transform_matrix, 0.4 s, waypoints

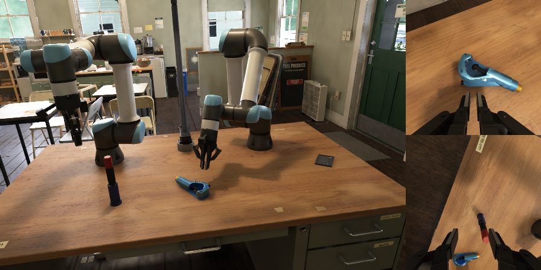R 553 -398 330, 0 0 -100, -91 -41 -1, 54. L 409 54 104, 35 -22 -91, -48 -88 3, 11. Camera 1472 -83 659, -92 12 -37, 14 99 -4
right matrix: 0.406 -0.914 0.005 0.553 -0.914 -0.406 0.001 -0.398 0.001 -0.005 -1.000 0.330; gripper: 0.054
left matrix: 0.808 -0.476 0.347 0.409 -0.423 -0.879 -0.221 0.054 0.410 0.032 -0.912 0.104; gripper: 0.011

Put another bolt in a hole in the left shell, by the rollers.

right matrix: 0.406 -0.914 0.005 0.553 -0.914 -0.406 0.000 -0.398 0.002 -0.005 -1.000 0.331
left matrix: 0.945 -0.061 0.322 0.384 -0.025 -0.993 -0.112 0.201 0.327 0.097 -0.940 0.124
